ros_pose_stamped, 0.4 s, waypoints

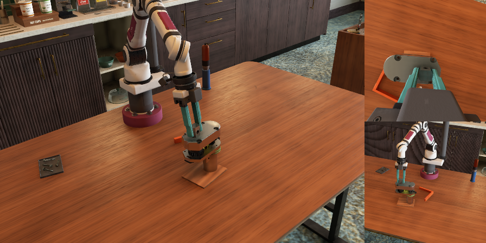R 481 -99 188, 17 4 -98, 18 -98 0, 30. Camera 1208 -676 737, -70 52 -49, 61 79 -5
pose: {position: {x: 0.4806, y: -0.0990, z: 0.1880}, orientation: {x: -0.992, y: -0.089, z: -0.087, w: 0.010}}
gripper: {position: 0.0299}

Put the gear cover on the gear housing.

pose: {position: {x: 0.4805, y: -0.0983, z: 0.1809}, orientation: {x: -0.992, y: -0.090, z: -0.088, w: 0.006}}
gripper: {position: 0.0001}
